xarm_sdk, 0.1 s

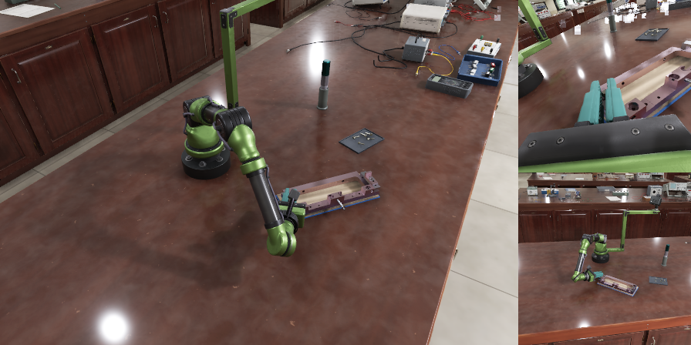R 365 -60 836, -37 91 -17, 93 37 -3, 11. Camera 727 -774 1572, -42 65 -63, 85 53 -2
arm.set_servo_cartesian([365.5, -60.0, 836.2, -171.5, -80.2, 103.6])
arm.set_gripper_position(96)

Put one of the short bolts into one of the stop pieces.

arm.set_servo_cartesian([365.2, -59.8, 835.6, -171.3, -80.1, 103.5])
arm.set_gripper_position(4)
